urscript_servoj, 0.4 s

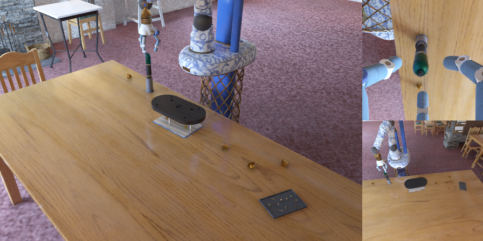R joints -42 17 -69 127 23 49 -12, 377 -114 265, 0 1 -100, 86 -50 0, 66, tips 0 -41 147, 35 20 146, -35 20 147. Torso joints 586. Base. Camera 1458 1300 933, -58 -61 -54, -73 69 0
servoj([-0.7297, 0.3054, -1.2102, 2.2136, 0.3954, 0.8573, -0.2013])
rq_move(137)
set_thumb([0.000, -0.041, 0.147])
set_index([0.035, 0.020, 0.146])
set_middle([-0.035, 0.020, 0.147])
set_torso([0.586])
set_base([0.000, 0.000, 0.0000])

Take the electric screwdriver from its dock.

servoj([-0.5018, 0.4192, -1.0332, 2.2414, 0.5585, 0.7679, -0.3875])
set_index([0.035, 0.021, 0.146])
set_middle([-0.036, 0.021, 0.147])
